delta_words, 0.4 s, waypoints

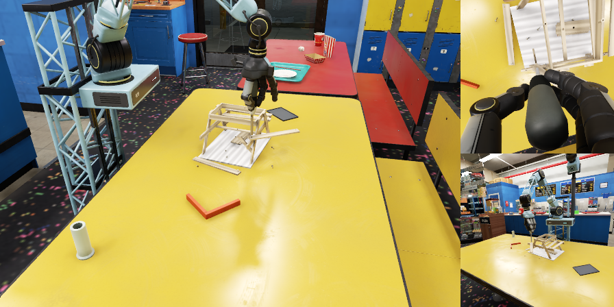R 84 477 1211, -3 100 6, 59 -4 81, 24, tips 0 -21 175, 30 20 177, 0 26 178, -30 95 176. Base. Camera 729, 0 49 87, 100 1 0

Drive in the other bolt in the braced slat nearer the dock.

R left 8 up 2 near 4 cw 43 close 14t500523490i500481492m500479492 B500500500
